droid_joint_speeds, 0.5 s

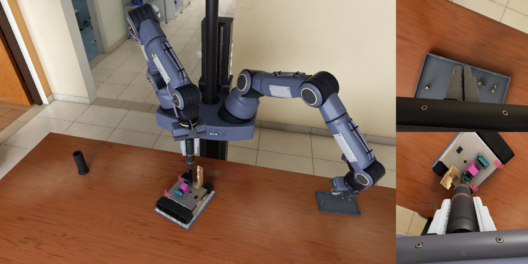R joints -34 40 1 94 -20 59 17, 423 22 230, 0 0 -100, 50 -87 0, 32. L joints 35 55 -31 67 1 67 -33, 316 577 36, -38 -16 -91, -31 95 -3, 2. Torso joints 536. Base. Camera 1143 244 915, -76 -20 -62, -24 97 -1

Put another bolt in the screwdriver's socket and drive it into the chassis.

[0.00, 0.00, 0.00, 0.00, 0.00, 0.00, 0.00, 1.00, -0.14, -0.33, 0.34, 0.55, -0.09, -0.24, -0.92, 1.00, -0.001, 0.000, 0.000, 0.000]
